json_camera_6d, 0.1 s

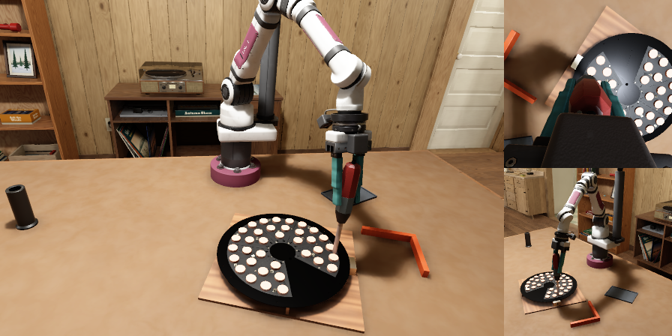R 194 61 651, 3 98 21, -95 9 -28, 32. Camera 520, 4 -89 -46
{"arm": {"position": [0.194, 0.061, 0.651], "rotation": [0.297, 0.196, -0.935, -0.954, 0.091, -0.284], "gripper": 0.032}}

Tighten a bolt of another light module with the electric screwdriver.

{"arm": {"position": [0.194, 0.064, 0.652], "rotation": [0.297, 0.197, -0.934, -0.954, 0.091, -0.284], "gripper": 0.020}}
